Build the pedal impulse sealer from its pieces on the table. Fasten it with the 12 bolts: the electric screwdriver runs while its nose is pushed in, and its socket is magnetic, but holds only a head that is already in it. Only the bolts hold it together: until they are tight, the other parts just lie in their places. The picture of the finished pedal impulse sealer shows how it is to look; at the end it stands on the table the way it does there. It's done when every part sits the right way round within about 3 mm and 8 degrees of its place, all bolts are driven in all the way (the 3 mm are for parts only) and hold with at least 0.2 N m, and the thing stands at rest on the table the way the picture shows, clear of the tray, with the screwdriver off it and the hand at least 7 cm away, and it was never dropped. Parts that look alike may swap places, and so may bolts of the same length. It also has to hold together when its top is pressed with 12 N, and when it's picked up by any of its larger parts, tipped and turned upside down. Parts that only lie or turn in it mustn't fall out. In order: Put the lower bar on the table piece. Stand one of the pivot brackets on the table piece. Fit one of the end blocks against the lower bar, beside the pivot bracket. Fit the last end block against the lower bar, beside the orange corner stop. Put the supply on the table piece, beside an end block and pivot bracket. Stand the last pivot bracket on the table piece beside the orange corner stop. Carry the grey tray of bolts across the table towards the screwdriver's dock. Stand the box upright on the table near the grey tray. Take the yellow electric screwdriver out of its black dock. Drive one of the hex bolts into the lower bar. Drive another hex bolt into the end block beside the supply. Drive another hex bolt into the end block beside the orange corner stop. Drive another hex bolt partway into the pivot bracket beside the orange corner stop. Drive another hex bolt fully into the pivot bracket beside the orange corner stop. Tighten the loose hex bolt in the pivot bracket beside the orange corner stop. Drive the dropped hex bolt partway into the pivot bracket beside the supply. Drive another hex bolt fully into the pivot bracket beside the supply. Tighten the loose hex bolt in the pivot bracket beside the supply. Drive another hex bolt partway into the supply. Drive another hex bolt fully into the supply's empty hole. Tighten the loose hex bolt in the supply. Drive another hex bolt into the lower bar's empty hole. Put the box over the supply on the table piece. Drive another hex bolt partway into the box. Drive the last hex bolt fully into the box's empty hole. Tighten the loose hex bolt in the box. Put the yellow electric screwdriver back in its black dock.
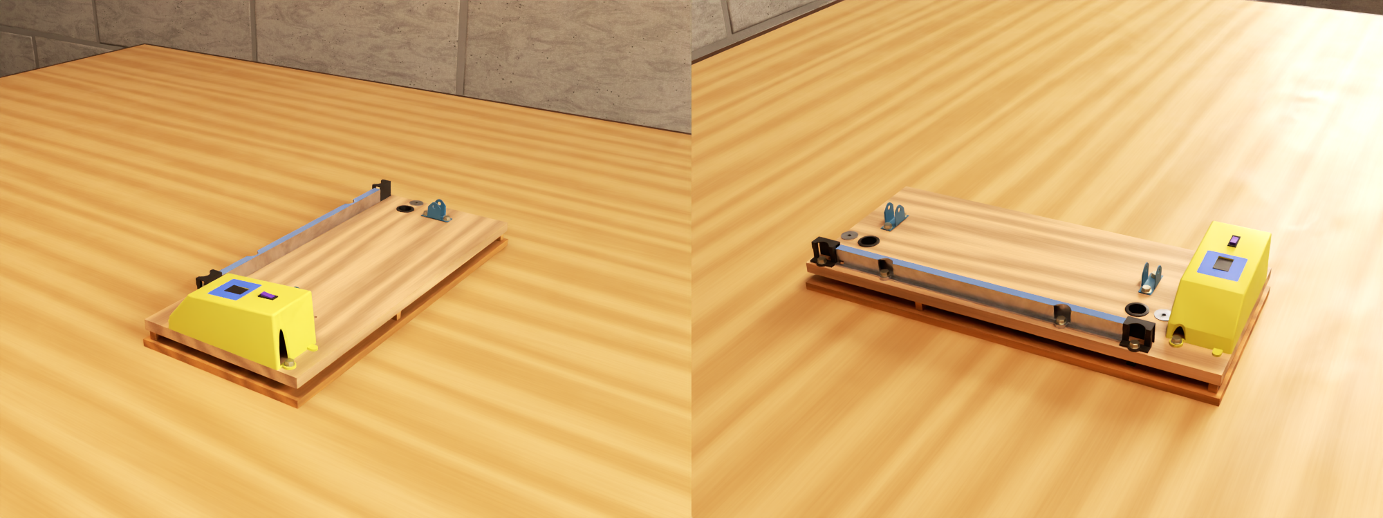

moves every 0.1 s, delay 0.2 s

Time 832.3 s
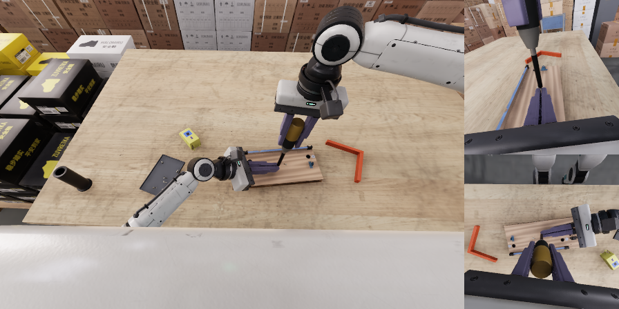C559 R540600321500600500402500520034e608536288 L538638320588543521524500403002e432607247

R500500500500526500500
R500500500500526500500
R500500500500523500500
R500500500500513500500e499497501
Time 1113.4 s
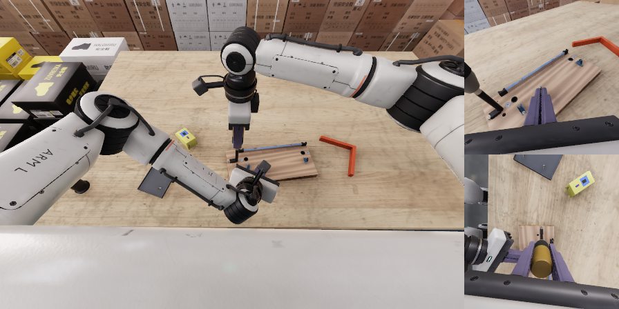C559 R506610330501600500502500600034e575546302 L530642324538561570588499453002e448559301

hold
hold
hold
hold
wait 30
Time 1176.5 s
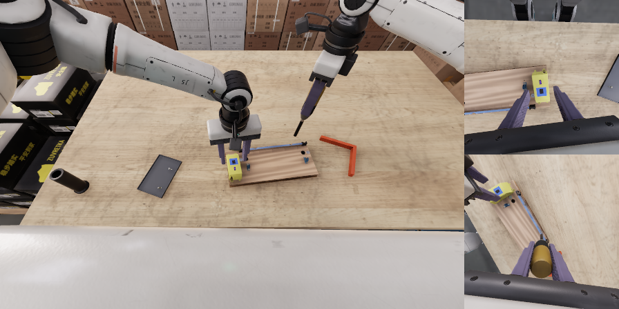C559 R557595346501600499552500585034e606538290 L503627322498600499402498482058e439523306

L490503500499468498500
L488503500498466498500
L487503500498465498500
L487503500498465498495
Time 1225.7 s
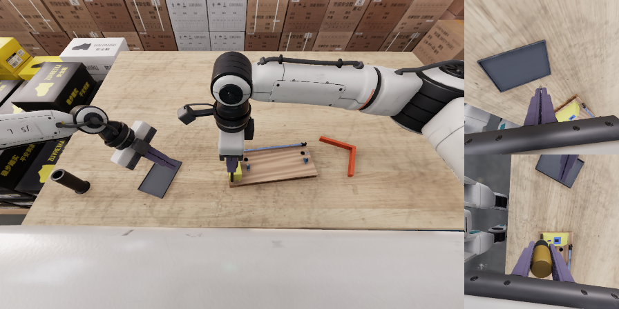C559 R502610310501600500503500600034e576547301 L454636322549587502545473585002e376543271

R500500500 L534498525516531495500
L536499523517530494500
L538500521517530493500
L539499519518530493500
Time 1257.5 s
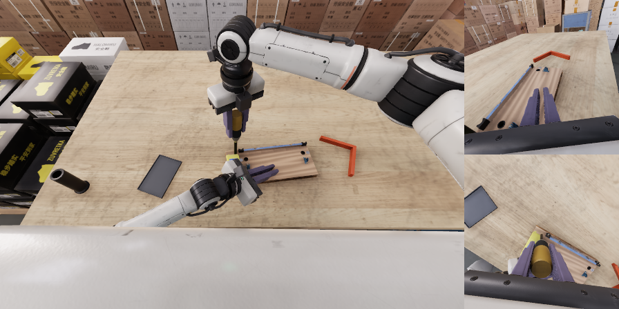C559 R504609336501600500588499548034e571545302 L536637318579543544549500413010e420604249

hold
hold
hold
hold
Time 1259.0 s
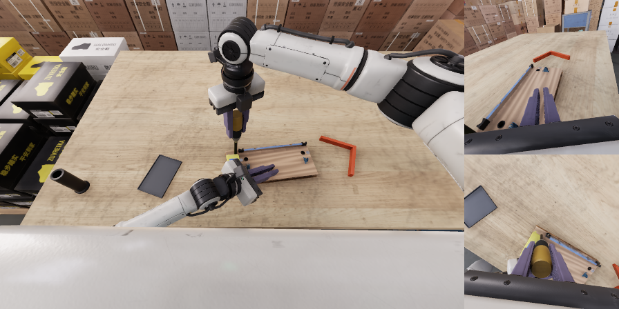C559 R505610337500600499588500548034e571545302 L536637318579543544549500413010e420604249

R500504500
hold
hold
R500501500
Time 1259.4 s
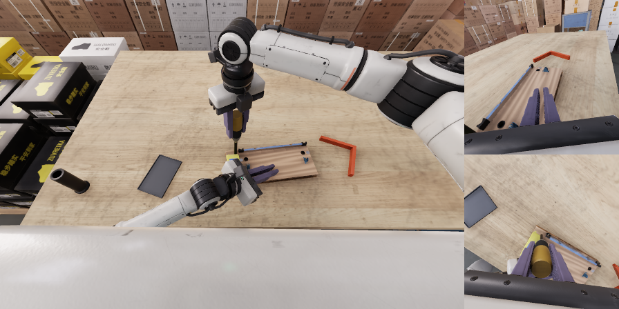C559 R505610337500600499588500548034e571545302 L536637318579543544549500413010e420604249

R500499500
R500499500
hold
hold
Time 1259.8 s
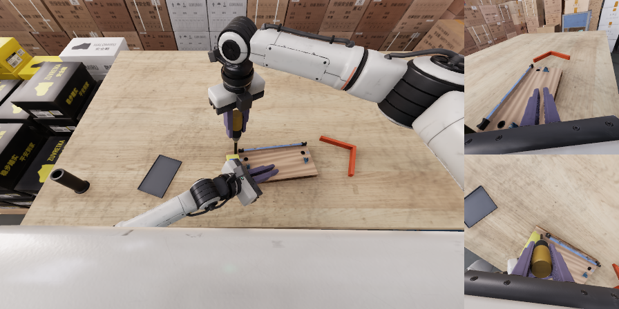C559 R505610337500600499588500548034e571545302 L536637318579543544549500413010e420604249

hold
R500500500
hold
R500502500
R500505500
R500507500
hold
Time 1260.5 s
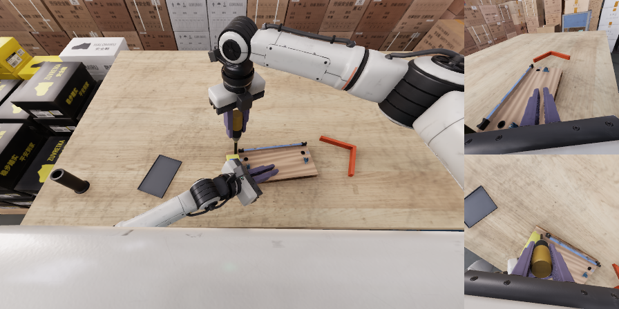C559 R505610337500600499588500548034e571545302 L536637318579543544549500413010e420604249

hold
hold
hold
hold
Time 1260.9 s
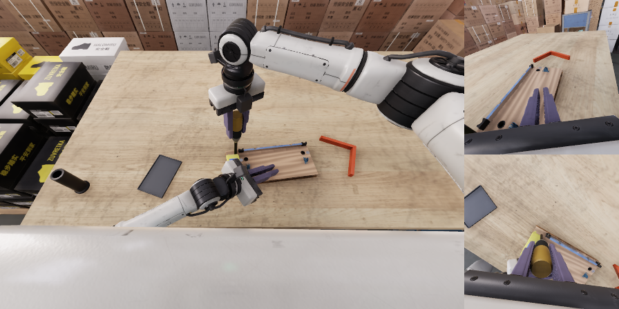C559 R505610337500600499588500548034e571546302 L536637318579543544549500413010e420604249

hold
R500504500
hold
R500505500
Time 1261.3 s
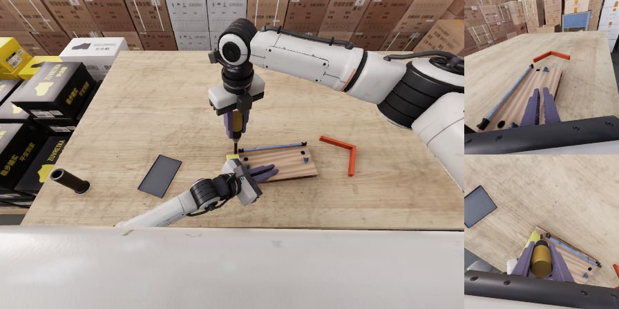C559 R505610337500600499588500548034e571546302 L536637318579543544549500413010e420604249

hold
hold
hold
hold
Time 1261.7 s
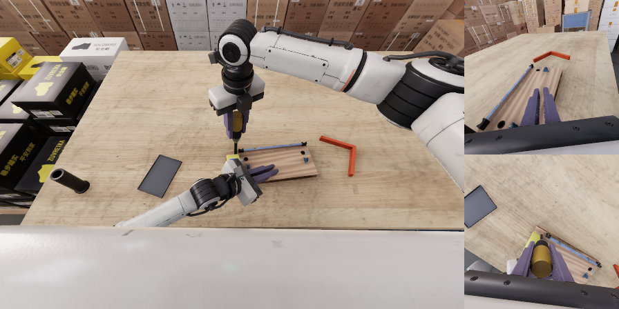C559 R505611337500600499588500548034e571546302 L536637318579543544549500413010e420604249

hold
hold
R500505500
hold
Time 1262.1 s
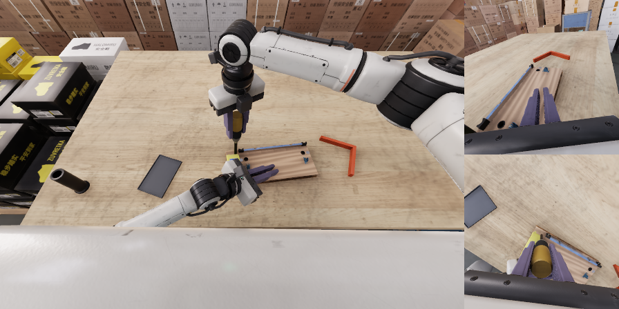C559 R505611337500600499588500548034e571546302 L536637318579543544549500413010e420604249

hold
hold
R500502500
R500498500
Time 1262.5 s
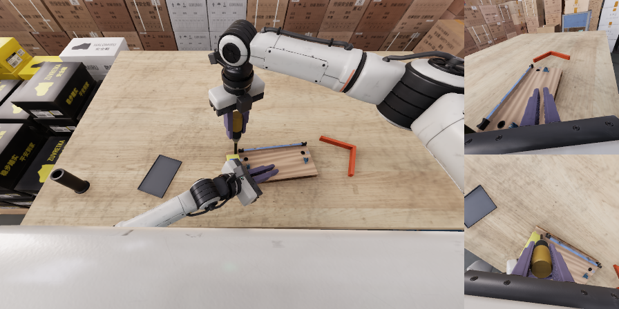C559 R505611337500600499588500548034e571546302 L536637318579543544549500413010e420604249

R500498500
hold
hold
hold
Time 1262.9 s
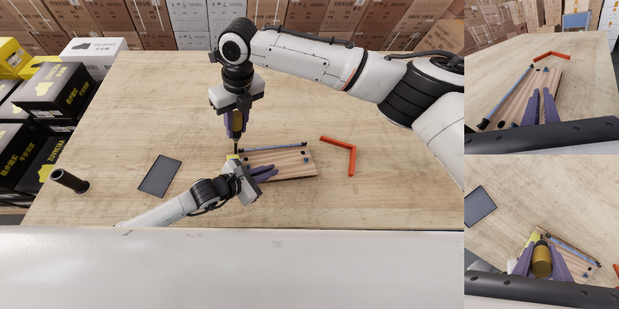C559 R505610337500600499588500548034e571546302 L536637318579543544549500413010e420604249

hold
hold
hold
hold
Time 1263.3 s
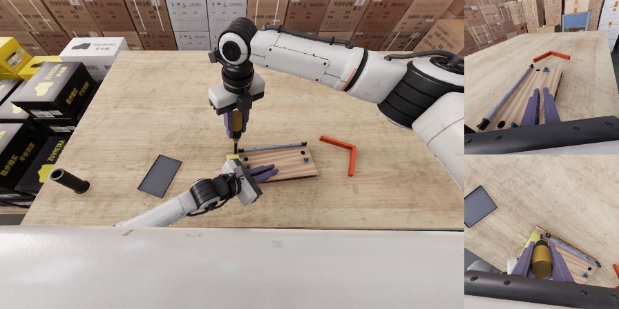C559 R505610337500600499588500548034e571546302 L536637318579543544549500413010e420604249

hold
hold
hold
hold
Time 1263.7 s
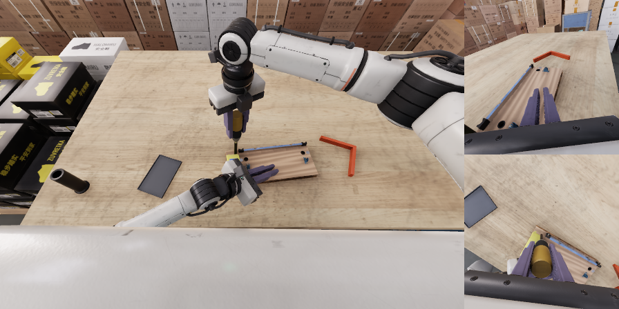C559 R505610337500600499588500548034e571546302 L536637318579543544549500413010e420604249

hold
hold
hold
hold
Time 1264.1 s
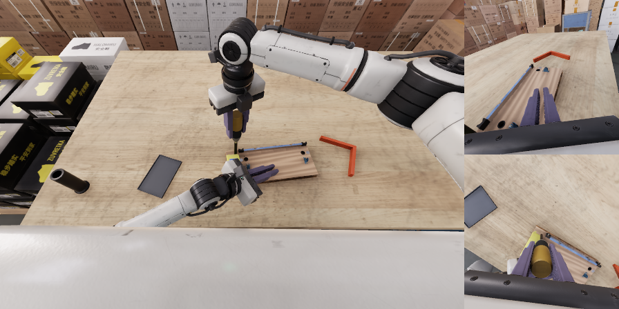C559 R505610337500600499588500548034e571546302 L536637318579543544549500413010e420604249

hold
hold
hold
hold
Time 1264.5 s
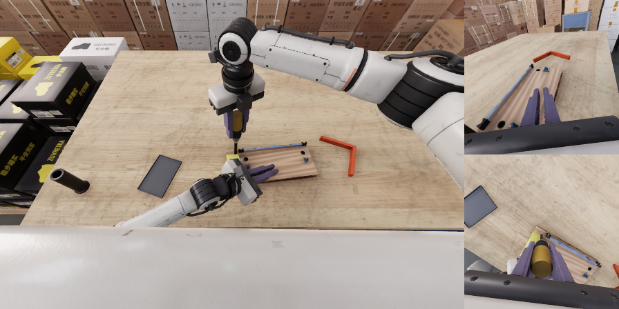C559 R505610337500600499588500548034e571546302 L536637318579543544549500413010e420604249

hold
hold
hold
hold
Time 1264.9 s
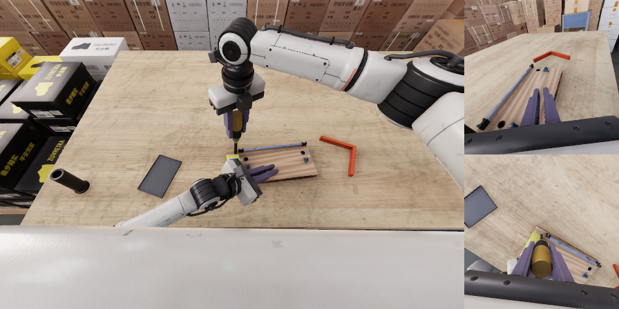C559 R505610337500600499588500548034e571546302 L536637318579543544549500413010e420604249

hold
hold
hold
hold
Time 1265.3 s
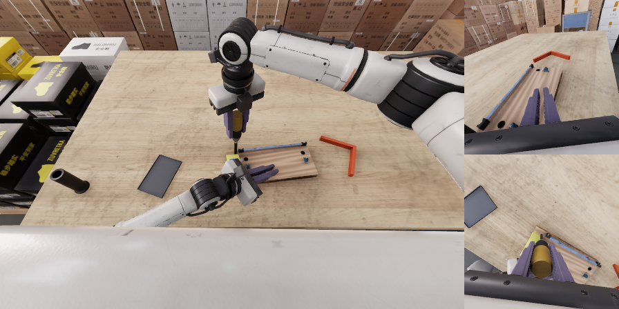C559 R505610337500600499588500548034e571546302 L536637318579543544549500413010e420604249

hold
hold
hold
hold
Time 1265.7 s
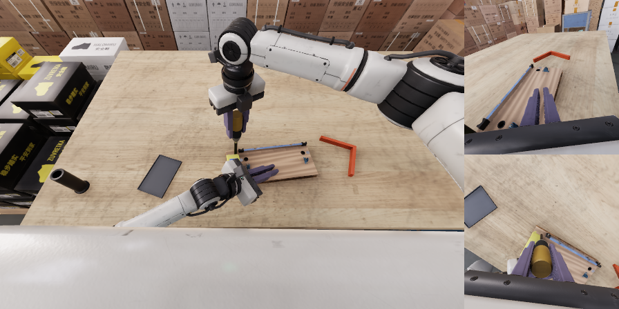C559 R505610337500600499588500548034e571546302 L536637318579543544549500413010e420604249

hold
hold
hold
hold
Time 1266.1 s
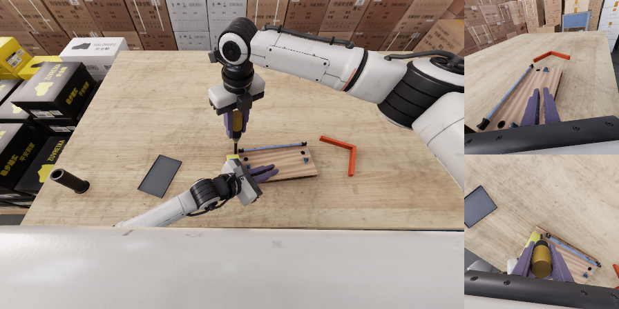C559 R505610337500600499588500548034e571546302 L536637318579543544549500413010e420604249

hold
hold
hold
hold
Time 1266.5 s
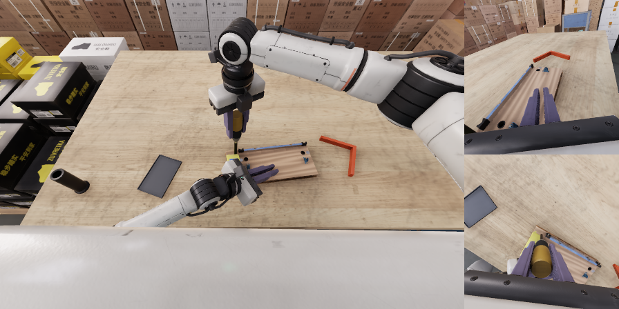C559 R505610337500600499588500548034e571546302 L536637318579543544549500413010e420604249

hold
hold
hold
hold
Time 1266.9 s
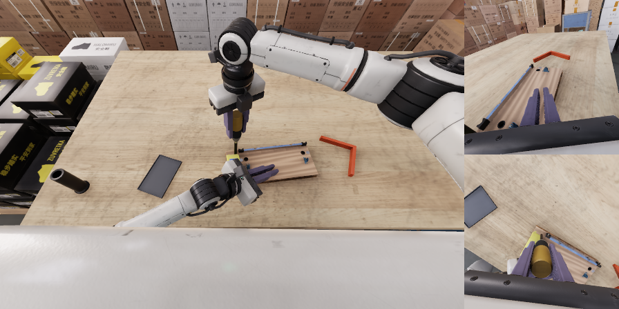C559 R505610337500600499588500548034e571546302 L536637318579543544549500413010e420604249

hold
hold
hold
hold
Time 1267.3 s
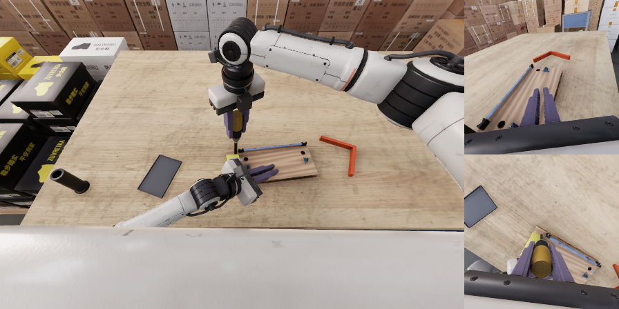C559 R505610337500600499588500548034e571546302 L536637318579543544549500413010e420604249

hold
hold
hold
hold
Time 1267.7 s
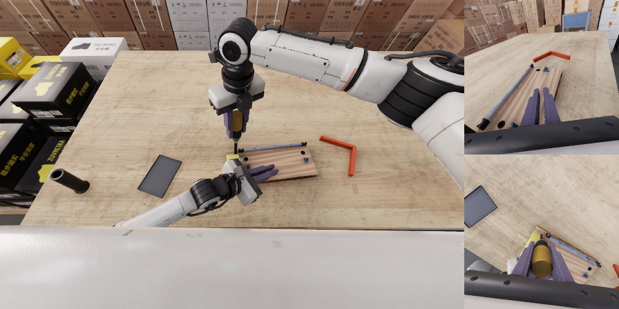C559 R505610337500600499588500548034e571546302 L536637318579543544549500413010e420604249

hold
hold
hold
hold
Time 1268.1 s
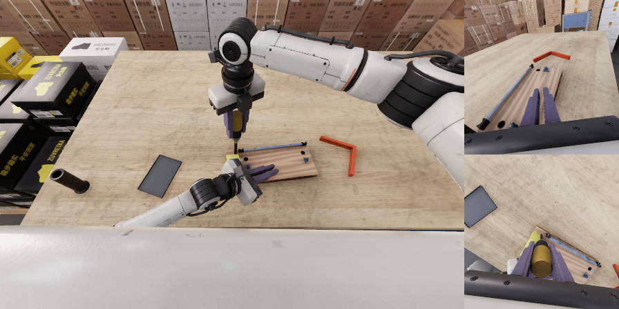C559 R505610337500600499588500548034e571546302 L536637318579543544549500413010e420604249

hold
hold
hold
hold
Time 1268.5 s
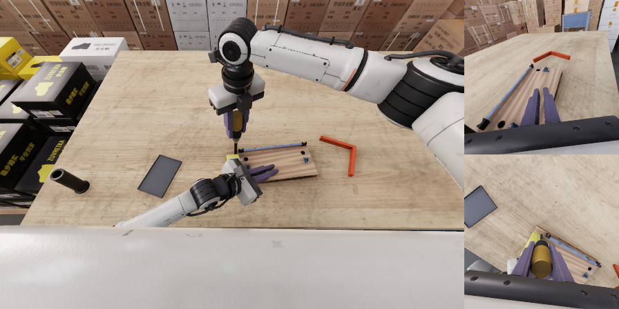C559 R505610337500600499588500548034e571546302 L536637318579543544549500413010e420604249

hold
hold
hold
hold
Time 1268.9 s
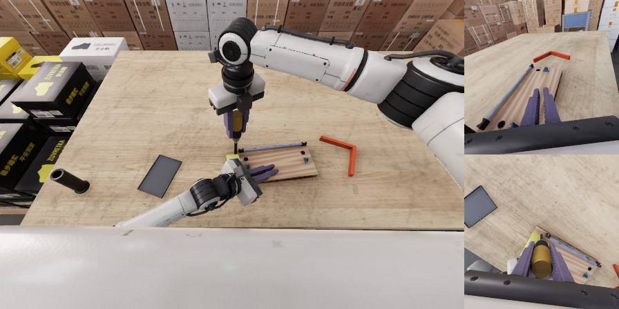C559 R505610337500600499588500548034e571546302 L536637318579543544549500413010e420604249

hold
hold
hold
hold
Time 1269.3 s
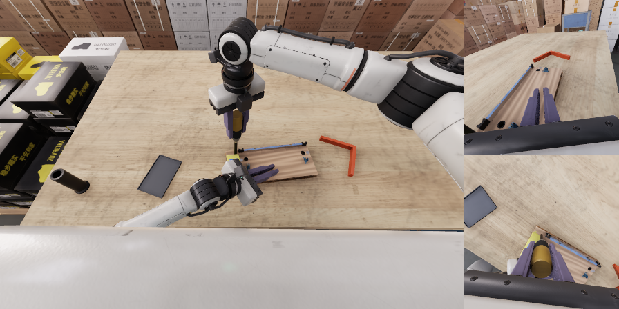C559 R505610337500600499588500548034e571546302 L536637318579543544549500413010e420604249

hold
hold
hold
hold
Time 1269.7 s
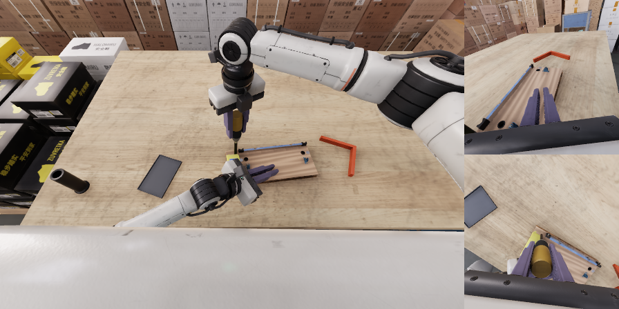C559 R505610337500600499588500548034e571546302 L536637318579543544549500413010e420604249

hold
hold
L499497500
L497491500500502501500e496498503
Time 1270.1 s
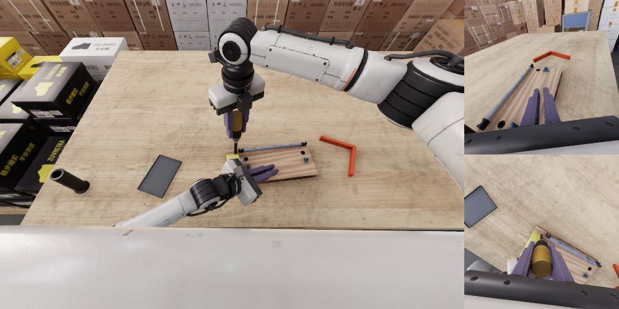C559 R505610337500600499588500548034e571546302 L536637318579543544549500413010e420604249

L493483501500505501500
R500500500 L487474502500508501500
L479474501499512502500
L473481501499515502500
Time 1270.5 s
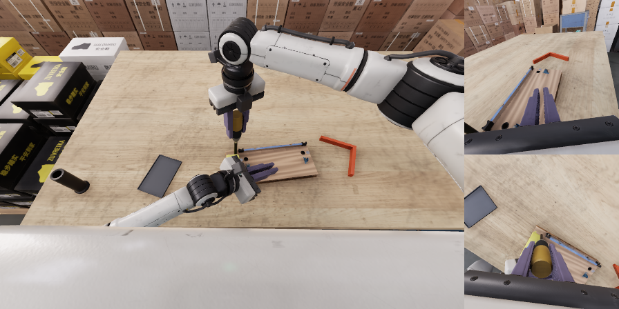C559 R505610337500600499588500548034e571546302 L535633318580544542546500411010e417603251

L470489502499515501500e460450539
L471496503499513501500
L474500504499511500500e479467517
L476502504499510499500
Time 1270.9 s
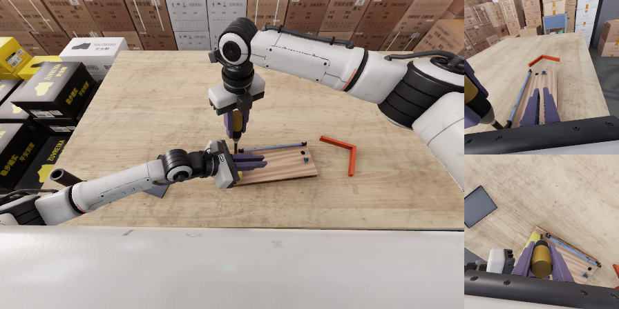C559 R505610337500600499588500548034e571546302 L524624318585546525528500404010e400585268

L477503503500510499500e493501492
L476508502500512499500
L475514501500514498500
L481514501500511497500
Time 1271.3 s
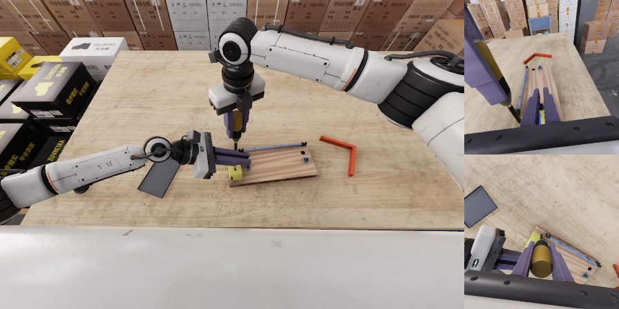C559 R505610337500600499588500548034e571546302 L512625321588546511513500401010e393577271

L490514500500506498500
L496511500501503499500
L500506500
R500498500 L500504500
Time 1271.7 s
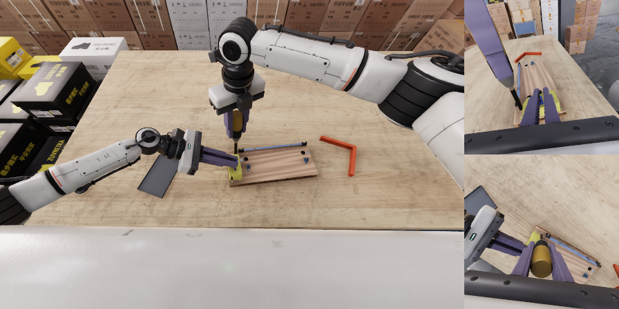C559 R505610337500600499588500548034e571545302 L504631321590543497497499400010e396581268

R500496500 L500504500
R500491500
R500484500
R500480500
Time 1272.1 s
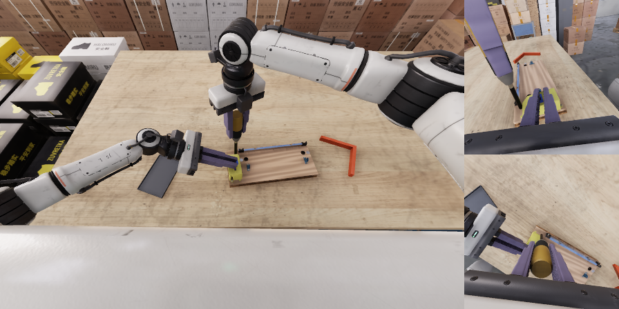C559 R505610336500600500588500548034e572545302 L504632321591542496495500400010e396582268

R500479501
R500481501
R499485500
R501488499
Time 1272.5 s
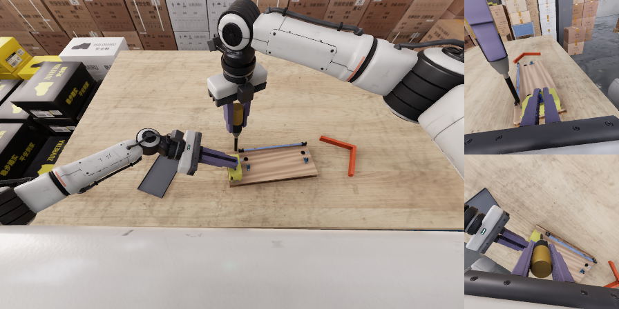C559 R505602337500600500588500548034e572542303 L504632321591542496496500400010e396582268

R503490498
R509491493
R514492487e518495497
R516494482
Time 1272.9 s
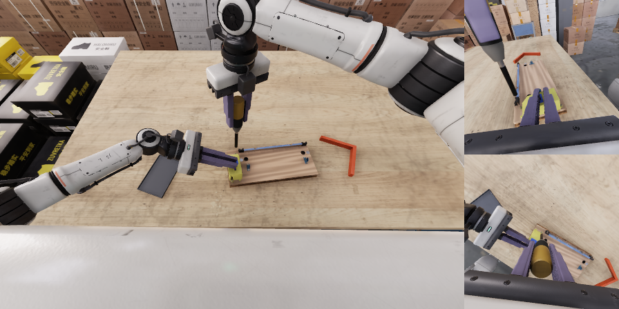C559 R505597336500600500588500548034e572540303 L504632321591542496496500400010e396582268

R515498478
R510500474
R504499472
R496499472
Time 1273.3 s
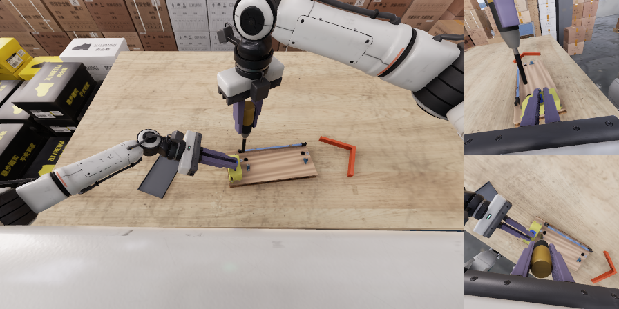C559 R512595328500600500588500548034e581540301 L504633321591542496496500400010e397583268

R490500475
R484500479
R480499484
R480499488e484497504
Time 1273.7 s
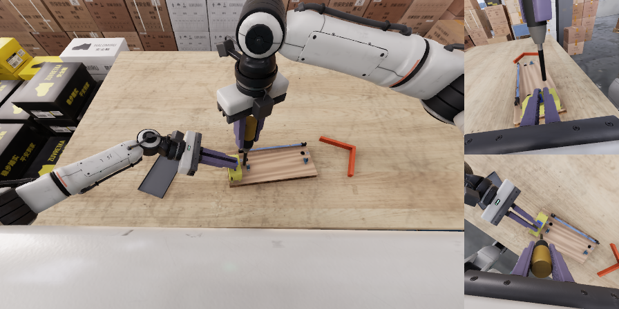C559 R510595316500600500588500548034e583541300 L504633321591542496496500400010e397583268

R484500492
R490501495
R496503498
R500507500
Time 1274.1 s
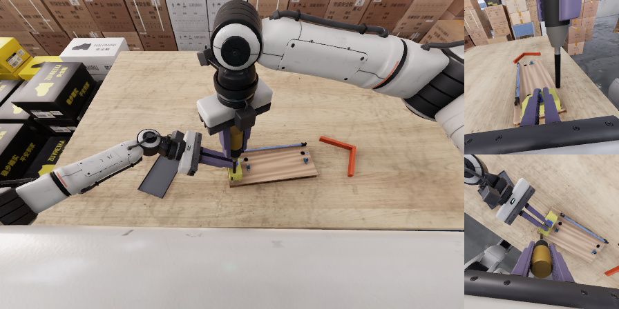C559 R502595311500600500588500548034e576541302 L504633321591542496496500400010e397583268

R501511500
R501514500
R500515500
R500516500
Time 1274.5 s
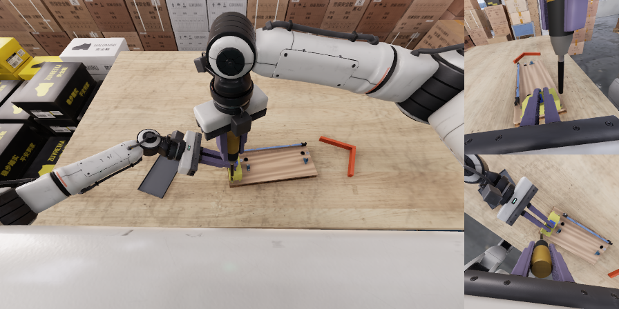C559 R501599310500600499588500548034e575543302 L504633321591542496496500400010e397583268

R500514500
R500510500
R500507500
hold
